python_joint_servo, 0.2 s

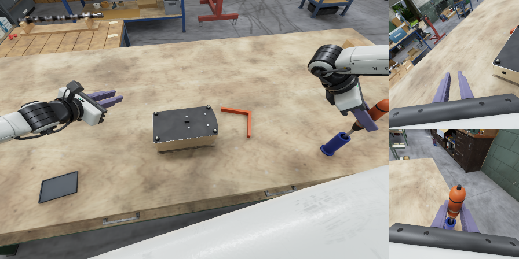R joints 106 68 -134 94 -112 108 152, 304 -610 945, -48 -64 -59, -80 60 0, 32. L joints 76 43 -104 85 -145 12 -151, 670 127 907, 70 -50 -51, -70 -64 -32, 22. Torso joints 399. Base. Head -16 55. Camera 140 -20 1358, 56 -16 -82, -28 -96 0
right.servo_j([1.843, 1.194, -2.332, 1.639, -1.948, 1.886, 2.652])
right.gripper.move(0.032)
left.servo_j([1.333, 0.746, -1.813, 1.487, -2.539, 0.202, -2.635])
left.gripper.move(0.022)
torso.move(0.399)
base.move(0.000, 0.000, 0.000)
head.move(-0.280, 0.954)

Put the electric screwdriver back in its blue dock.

right.servo_j([1.735, 1.177, -2.283, 1.605, -1.961, 1.838, 2.676])
right.gripper.move(0.000)
left.servo_j([1.335, 0.746, -1.814, 1.487, -2.537, 0.200, -2.636])
head.move(-0.279, 0.953)
